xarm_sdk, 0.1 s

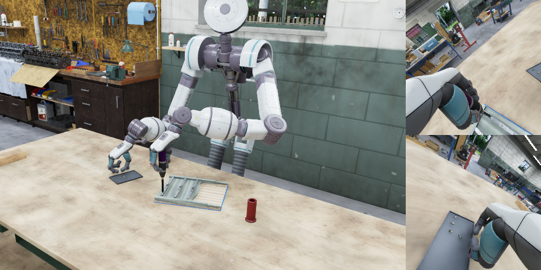R 705 -242 777, 0 -1 -100, 89 -46 0, 0, tips 24 44 133, 27 73 136, 9 54 93. L 760 93 921, -3 2 -100, -98 20 4, 23, tips 20 -30 153, 34 -72 154, 8 -75 154. Base. Camera 1921 1086 1608, -79 -52 -33, -56 83 3
right.set_servo_cartesian([705.0, -241.6, 776.6, 179.8, 0.3, 62.9])
right.set_gripper_position(0)
right.move_thumb(23.9, 43.8, 133.1)
right.move_index(26.9, 73.2, 135.6)
right.move_middle(8.9, 54.4, 93.1)
left.set_servo_cartesian([759.5, 92.8, 920.9, 177.9, 0.9, -101.9])
left.set_gripper_position(163)
left.move_thumb(20.4, -30.0, 152.6)
left.move_index(33.9, -71.7, 154.1)
left.move_middle(8.3, -74.6, 153.8)
base.move(0.0, 0.0, 0.0)

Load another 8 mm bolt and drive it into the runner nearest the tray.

right.set_servo_cartesian([704.8, -241.7, 776.8, 179.8, 0.2, 62.9])
right.move_thumb(24.1, 44.1, 133.1)
right.move_index(26.9, 72.7, 135.7)
right.move_middle(8.8, 54.5, 92.8)
left.set_servo_cartesian([760.3, 93.2, 921.1, 177.8, 0.8, -101.9])
left.set_gripper_position(59)
left.move_thumb(23.7, -66.9, 139.6)
left.move_index(29.8, -54.6, 147.0)
left.move_middle(7.3, -56.5, 144.7)
base.move(0.1, -0.1, 0.0)
